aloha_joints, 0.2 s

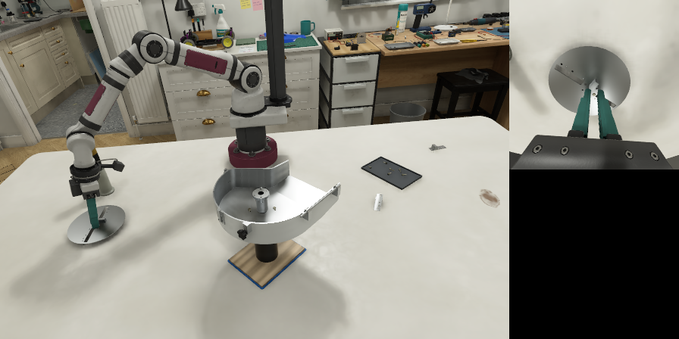R joints 55 56 78 -9 40 -9, 311 -440 26, 13 -17 -98, 84 55 2, 12. Camera 993 50 613, -83 -4 -56, 1 100 -9
[0.960, 0.972, 1.358, -0.157, 0.699, -0.163, 0.15]

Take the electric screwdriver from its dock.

[0.963, 0.953, 1.369, -0.160, 0.709, -0.163, 0.15]
